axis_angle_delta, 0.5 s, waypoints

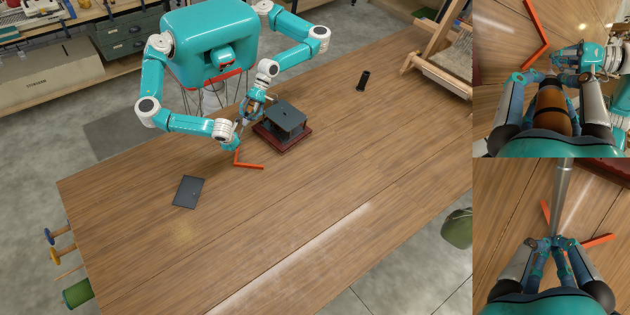R 488 -170 836, -21 37 -91, 94 -20 -29, 0, tips 0 -5 123, 5 0 123, 0 4 127, -6 0 126. L 447 -77 937, 26 -62 -74, 83 -24 50, 28, tips 0 20 122, 21 0 122, 0 -21 122, -20 0 121. Base. Camera 1206 -613 1845, -52 33 -79, 53 85 0

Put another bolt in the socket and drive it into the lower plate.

right position: 0.0 0.1 0.1; rotation: 0.65 0.18 -0.74 0.2; thumb: 0.0 2.4 -1.9; index: -3.2 0.0 -3.0; middle: 0.0 -4.0 -3.4; ring: 3.8 0.0 -3.3
left position: -0.3 0.0 -0.3; rotation: 0.28 -0.61 -0.74 35.0; gripper: 1.4; thumb: 0.1 -2.1 -1.1; index: -3.1 0.3 -2.0; middle: 0.3 2.9 -1.8; ring: 2.6 0.2 -1.5
base: 0.0 0.0 0.0
